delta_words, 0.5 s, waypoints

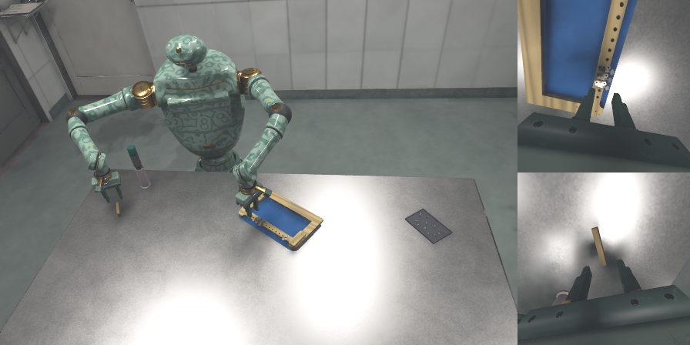R -771 1222 1280, 1 100 -1, -95 1 -30, 46. L -152 1206 1125, 2 100 0, -66 2 -75, 31. Base. Camera 1282, -7 66 74, 99 11 0

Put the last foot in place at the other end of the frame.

R down 3 close 16 L right 1 tipaway 0 close 1
